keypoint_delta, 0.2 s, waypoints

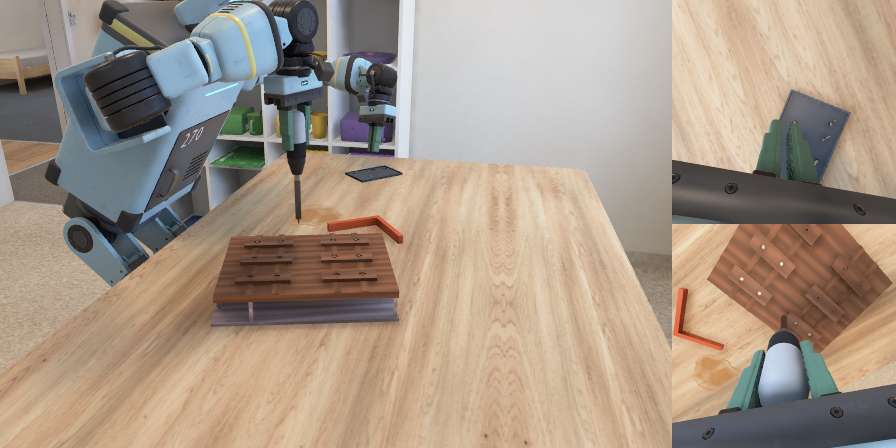R -75 258 1036, 0 100 0, -57 0 -82, 36. L 107 432 1649, -12 93 -33, -63 19 75, 7. Base. Camera 1286, 0 38 93, 100 1 0

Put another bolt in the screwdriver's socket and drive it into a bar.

R480513458479500471520500529 L500516524514510551515515539 B500500500
